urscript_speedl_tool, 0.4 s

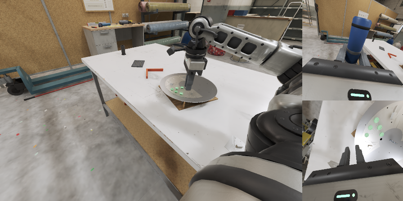R 153 258 429, 0 100 0, 8 0 100, 18. L -463 131 134, -34 1 94, 94 -1 34, 34. Base. Head -40 38. Camera 397, 0 62 79, 100 0 0

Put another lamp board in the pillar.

speedl(in_tool([-0.001, 0.001, 0.001, 0.00, 0.00, 0.00]), a=5) # right
rq_move(214) # right
speedl(in_tool([0.000, 0.000, 0.000, 0.00, 0.00, 0.00]), a=5) # left
rq_move(255) # left
set_base([-0.299, 0.000, -0.007])
set_head([0.00, 0.00])
